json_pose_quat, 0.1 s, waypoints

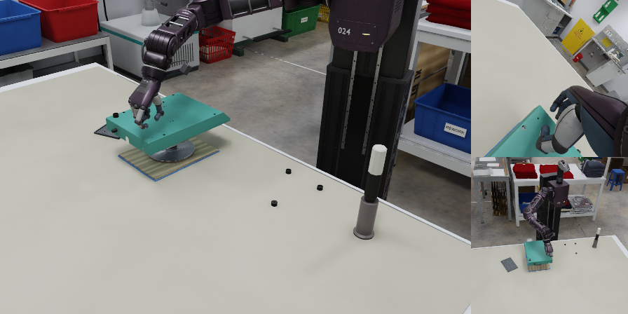R 582 -363 163, -12 2 -99, 99 -6 -12, 16, tips 14 19 90, 14 60 91, 5 36 62, -8 34 55, -18 32 50. Base. Camera 1391 361 705, -74 -43 -51, -51 86 1
{"arm": {"position": [0.582, -0.363, 0.163], "rotation": [0.049, -0.729, -0.682, 0.035], "gripper": 0.016, "thumb": [0.014, 0.019, 0.090], "index": [0.014, 0.060, 0.091], "middle": [0.005, 0.036, 0.062], "ring": [-0.008, 0.034, 0.055], "little": [-0.018, 0.032, 0.050]}, "base": [0.000, 0.000, 0.000]}

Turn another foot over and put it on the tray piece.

{"arm": {"position": [0.583, -0.335, 0.157], "rotation": [0.058, -0.701, -0.710, 0.034], "thumb": [0.014, 0.020, 0.090], "index": [0.014, 0.059, 0.091], "ring": [-0.008, 0.034, 0.056], "little": [-0.018, 0.032, 0.049]}, "base": [0.000, 0.001, 0.000]}
